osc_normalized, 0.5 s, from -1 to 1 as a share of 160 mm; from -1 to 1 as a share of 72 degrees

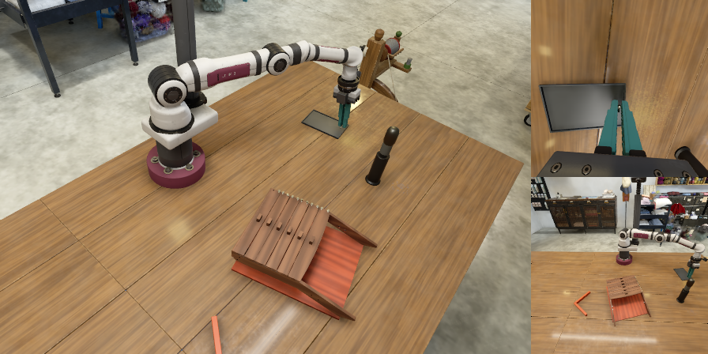R 253 539 28, 14 1 -99, 99 7 14, 6. Camera 682 -484 829, -41 56 -72, 75 65 8

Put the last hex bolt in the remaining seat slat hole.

[0.081, -0.638, 0.018, -0.359, -0.003, 0.435, 1.00]
